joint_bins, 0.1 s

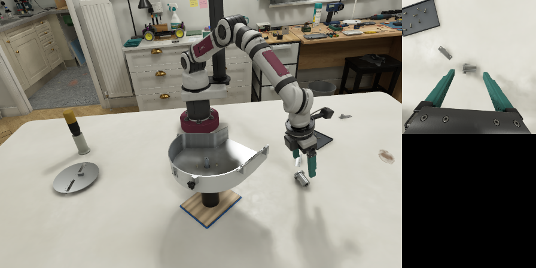R joints -29 54 68 -1 73 75, 406 311 87, -17 24 -96, 96 27 -11, 70. Camera 993 50 613, -83 -4 -56, 1 100 -9

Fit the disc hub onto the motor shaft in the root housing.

128 131 128 130 126 127 222
